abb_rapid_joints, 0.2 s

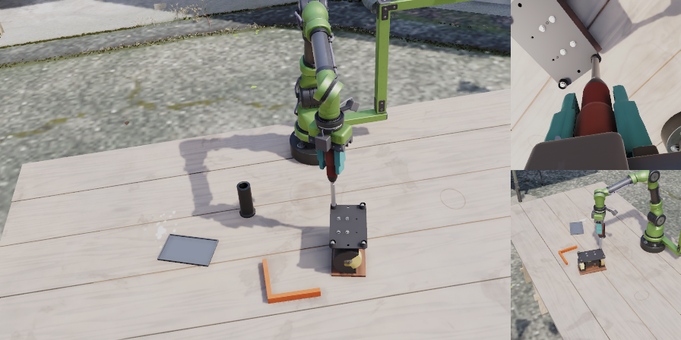R joints -1 9 -6 96 -25 89 9, 382 -26 246, 1 1 -100, -65 -76 -1, 35. Camera 1516 -245 1210, -77 2 -64, 11 99 -11
MoveAbsJ [-1.0,8.7,-5.8,96.4,-24.7,88.8,9.3], vmax, fine, tool0;
g_MoveTo 34.5;

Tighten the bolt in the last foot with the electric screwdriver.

MoveAbsJ [-1.1,9.0,-5.7,96.9,-24.7,88.1,9.8], vmax, fine, tool0;
g_MoveTo 0.2;
